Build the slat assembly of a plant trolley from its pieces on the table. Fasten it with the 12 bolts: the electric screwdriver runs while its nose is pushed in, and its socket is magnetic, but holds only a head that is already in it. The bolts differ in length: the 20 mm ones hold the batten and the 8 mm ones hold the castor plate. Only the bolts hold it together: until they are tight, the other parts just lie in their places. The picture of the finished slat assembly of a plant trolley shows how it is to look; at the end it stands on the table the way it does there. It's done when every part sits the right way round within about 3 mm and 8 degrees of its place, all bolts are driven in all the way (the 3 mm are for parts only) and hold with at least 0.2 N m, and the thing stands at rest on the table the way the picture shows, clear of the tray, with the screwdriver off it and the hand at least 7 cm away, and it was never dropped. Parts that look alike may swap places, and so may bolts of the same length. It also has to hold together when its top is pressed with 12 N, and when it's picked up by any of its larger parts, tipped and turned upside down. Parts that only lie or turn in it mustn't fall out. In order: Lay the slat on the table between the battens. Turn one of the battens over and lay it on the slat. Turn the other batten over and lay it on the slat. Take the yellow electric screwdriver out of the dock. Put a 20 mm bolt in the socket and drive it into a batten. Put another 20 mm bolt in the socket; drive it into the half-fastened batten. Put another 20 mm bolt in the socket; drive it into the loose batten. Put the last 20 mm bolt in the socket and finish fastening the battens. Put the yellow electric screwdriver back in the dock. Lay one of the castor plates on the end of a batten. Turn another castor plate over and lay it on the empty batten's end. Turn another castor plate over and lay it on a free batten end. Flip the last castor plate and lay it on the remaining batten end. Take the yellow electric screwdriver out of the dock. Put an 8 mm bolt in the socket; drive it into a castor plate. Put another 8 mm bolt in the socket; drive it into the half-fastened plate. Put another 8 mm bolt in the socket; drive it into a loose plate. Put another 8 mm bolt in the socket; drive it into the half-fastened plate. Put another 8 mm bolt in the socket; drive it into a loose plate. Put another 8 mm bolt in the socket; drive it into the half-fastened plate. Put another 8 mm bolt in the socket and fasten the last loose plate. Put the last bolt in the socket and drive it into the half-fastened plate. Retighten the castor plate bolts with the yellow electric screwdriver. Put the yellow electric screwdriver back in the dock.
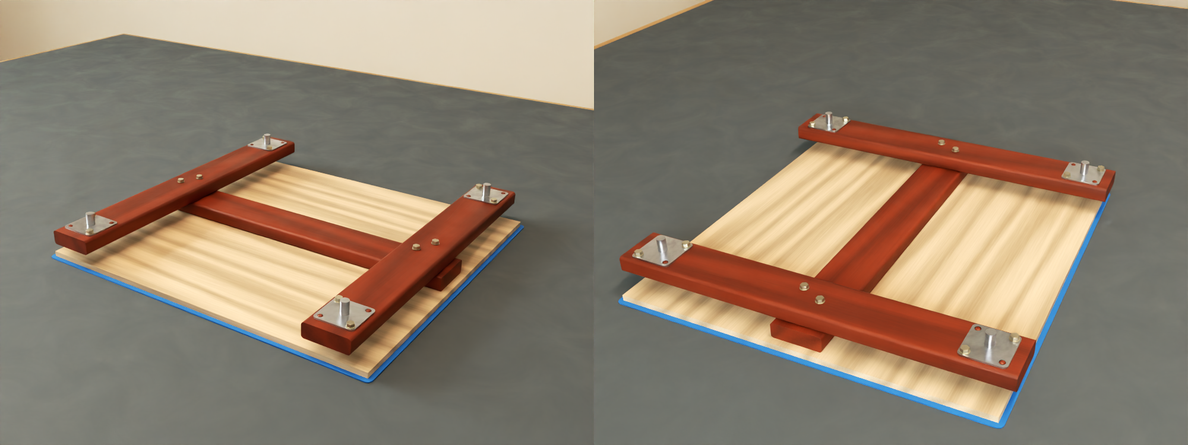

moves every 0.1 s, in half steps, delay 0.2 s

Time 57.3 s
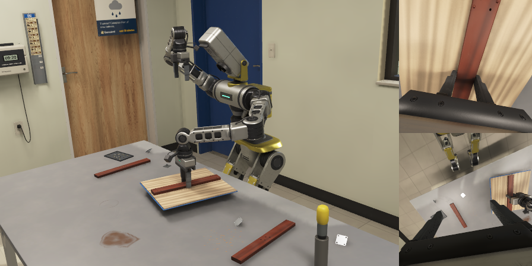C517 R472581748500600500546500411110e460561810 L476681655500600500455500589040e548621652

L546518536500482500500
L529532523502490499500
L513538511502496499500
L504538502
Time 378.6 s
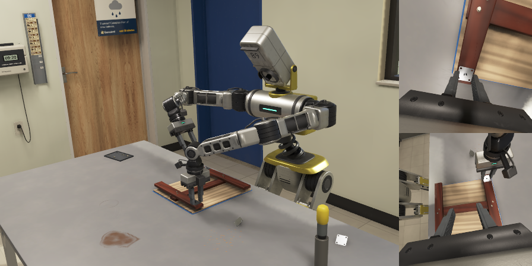C517 R482645668537582457425500434050e478606762 L485686620499600501580500560029e552610601

L500496497
L502488496
L504474495
L507462493
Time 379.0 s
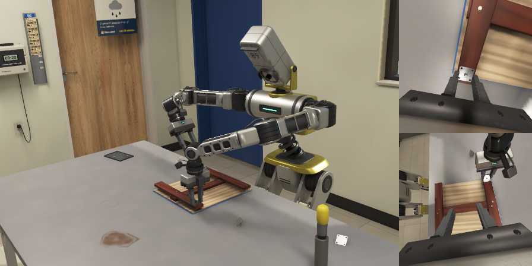C517 R481646668537582457425500434050e478606762 L485686619499600501580500560030e552610601

L506462491
L504472492
L503484498
hold
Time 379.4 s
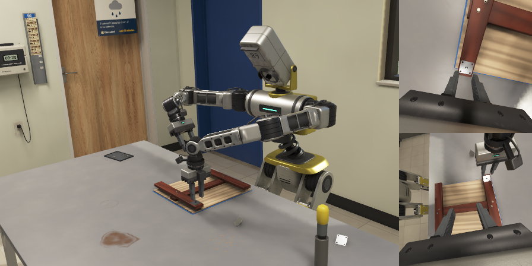C517 R481645668537582457425500434050e478606762 L486680618499600501580500560030e554606598

hold
hold
hold
hold
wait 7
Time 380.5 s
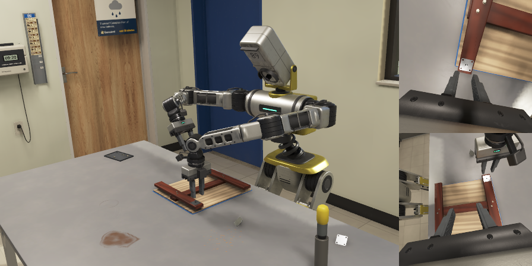C517 R481646668537582457425500434050e478606762 L486677618499600501580500560030e554605597

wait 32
L499500498500500500505
L505500494500512500500
L517500485500528500503
L532498469500554500500
L544496455500580500506
L556496447498596501500
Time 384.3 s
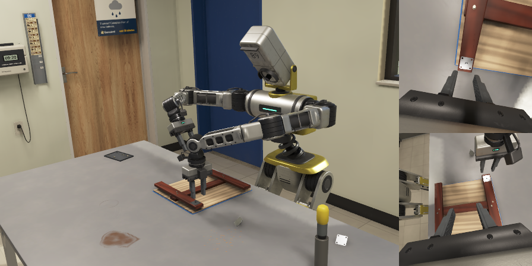C517 R481646668537582457425500434050e478606762 L487677617499600502583500555037e555604596

L559496445498602501505
L562494445499602498500
L562492445499602498505e559488455
L560494446499602498500
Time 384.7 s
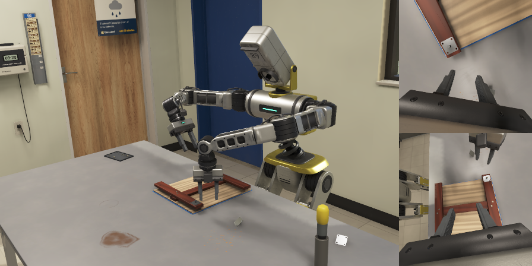C517 R481646668538582457425500434050e478606762 L499676606499600501599501490048e566603584

L560496446499602498505
L558506448499598498500
L555514450500592500500
L540524466500566500500
